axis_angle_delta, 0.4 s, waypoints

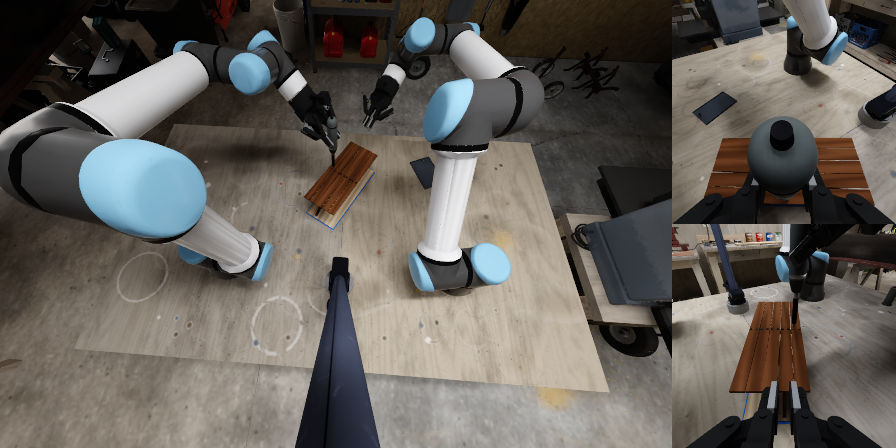R 574 -74 205, -75 44 -50, 50 86 0, 10. L 414 57 289, -36 -64 -68, -87 50 -1, 31. Camera -103 4 839, 37 3 -93, 7 -100 0

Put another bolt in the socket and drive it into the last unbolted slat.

right position: -0.5 0.3 -0.4
left position: -0.4 0.2 -0.2; gripper: 1.0
